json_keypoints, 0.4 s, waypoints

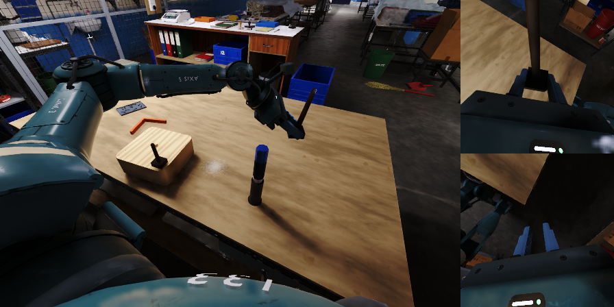R 401 -310 256, 0 0 -100, 77 -64 0, 24. L 546 140 271, 37 -67 -64, -88 -48 0, 39. Base. Head 34 42. Camera 98 47 564, 61 42 -67, 56 -83 0
{"right": {"points": [401.1, -310.0, 375.9, 384.1, -295.7, 256.0, 417.8, -324.2, 255.9]}, "left": {"points": [501.7, 220.7, 347.8, 520.0, 125.7, 270.8, 571.9, 154.3, 270.8]}, "base": [0.0, 0.0, 0.000], "head": [0.599, 0.735]}

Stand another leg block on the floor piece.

{"right": {"points": [401.0, -310.0, 376.1, 383.9, -295.7, 256.1, 417.7, -324.2, 256.0]}, "left": {"points": [501.5, 220.7, 347.9, 536.7, 134.9, 271.0, 555.0, 145.1, 270.9]}, "base": [-5.7, 62.8, -0.028]}
